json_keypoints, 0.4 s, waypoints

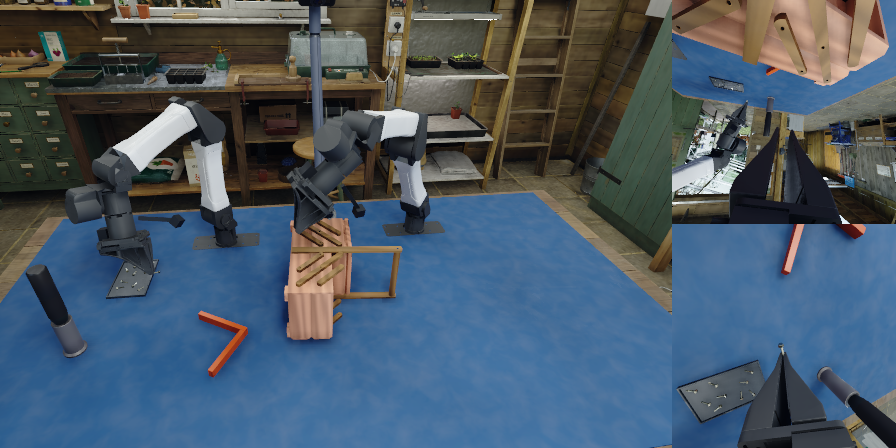R 315 -444 112, 33 6 -94, 94 -2 33, 1. L 389 -93 256, 17 -75 -64, 98 16 7, 15. Camera 1113 -134 744, -82 14 -55, 15 99 2
{"right": {"points": [274.7, -451.4, 225.0, 304.7, -444.3, 108.5, 324.9, -444.6, 115.6]}, "left": {"points": [368.6, -2.9, 333.4, 406.3, -89.8, 257.6, 371.9, -95.5, 255.0]}}

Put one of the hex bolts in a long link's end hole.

{"right": {"points": [293.9, -396.8, 260.4, 345.1, -368.4, 155.1, 362.4, -370.8, 164.8]}, "left": {"points": [371.1, -13.1, 345.0, 386.9, -119.8, 289.7, 353.3, -114.7, 281.3]}}
